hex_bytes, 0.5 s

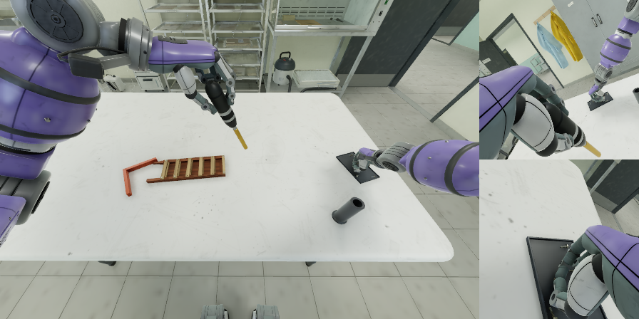R 485 540 408, 1 100 2, 37 -2 93, 0, tips 18 40 106, 20 52 108, 7 45 63, -10 42 56. L -37 172 298, 40 91 10, -85 41 -34, 22, tips 15 -25 124, 24 -62 125, 6 -61 125, -10 -43 56. Base. Head 0 50. Camera 1308, 0 77 64, 100 0 0

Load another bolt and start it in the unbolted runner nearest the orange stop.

79B7B18087E57EBC6AFFF80080080080080080080080080080080D801800800800800800800EDD800800800800800800800800800800800800800800800800800
